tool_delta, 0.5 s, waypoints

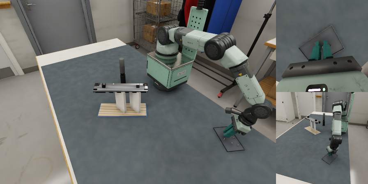R 482 691 474, -27 96 8, 28 0 96, 13. Camera 1482, 0 65 76, 100 0 0

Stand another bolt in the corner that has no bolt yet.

R496500513500499498501
